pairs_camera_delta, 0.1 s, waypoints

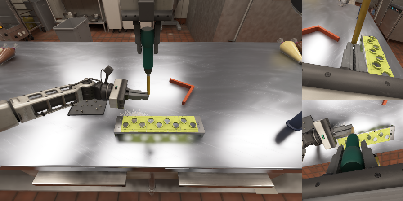R -9 -144 368, 0 70 72, 100 0 0, 34. L -20 -17 496, 99 10 9, -1 71 -71, 3. Base. Head 0 45. Camera 435, 0 -71 -71

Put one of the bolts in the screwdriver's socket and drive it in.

R: position x=-1 y=-1 z=-2 rotation rx=-0.4 ry=+0.2 rz=+0.3 grip=-10 | L: position x=+0 y=-1 z=-1 rotation rx=+0.3 ry=+0.3 rz=-0.2 grip=+2 | base forward=+1 left=+0 turn_left=+0.0 | head pan=-0.2 tilt=-0.7
